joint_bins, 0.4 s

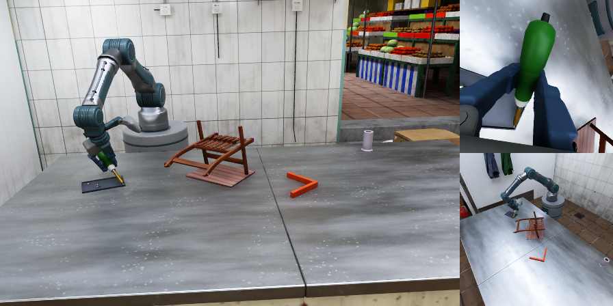R joints 9 49 77 0 84 -43, 561 -84 50, -50 8 -86, -46 82 34, 25. Torso joints 55. Base. Camera 1924 324 534, -95 3 -32, 5 100 -3

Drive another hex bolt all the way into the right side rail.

129 130 124 131 133 128 0 128 128 128 128
